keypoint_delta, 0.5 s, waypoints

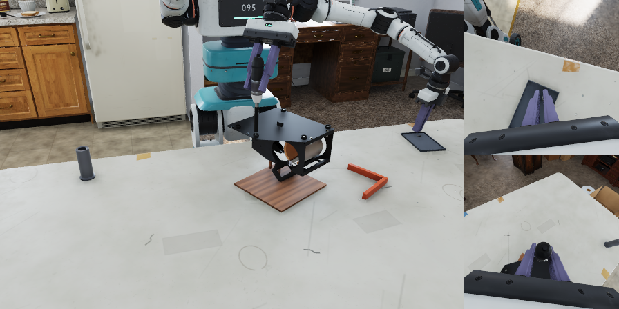R 59 323 979, -28 84 -46, -86 0 51, 30. L 702 624 1392, -10 98 16, 79 -1 61, 9. Base. Camera 659, 0 47 88, 100 0 0

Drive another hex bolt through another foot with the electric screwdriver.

R500502500475500514525501484 L500500500504500503497500498
